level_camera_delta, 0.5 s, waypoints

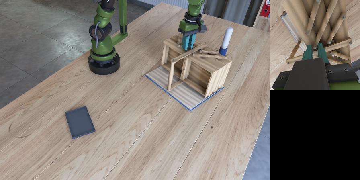R 244 578 897, 0 100 0, 89 -1 45, 20. Camera 1533, 0 69 72, 100 -1 0

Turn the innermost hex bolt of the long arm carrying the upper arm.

R500500500500500500481
